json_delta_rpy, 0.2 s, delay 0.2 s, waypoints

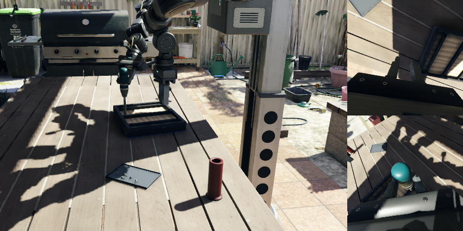R 519 52 197, 30 71 -64, 92 -38 0, 36. L 367 280 182, 0 0 -100, 25 -97 0, 28. Base. Camera 453 1439 543, -10 -93 -34, -99 10 2

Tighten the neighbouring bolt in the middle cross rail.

{"right": {"position": {"x": 0.1, "y": 0.1, "z": 4.1}, "rotation": {"roll": 0.1, "pitch": 0.0, "yaw": -0.5}, "grip": 0.00}, "left": {"position": {"x": 1.0, "y": -0.5, "z": -0.7}, "rotation": {"roll": 0.3, "pitch": -0.3, "yaw": -0.3}}, "base": {"forward": 0.1, "left": 0.0, "turn_left": -0.1}}
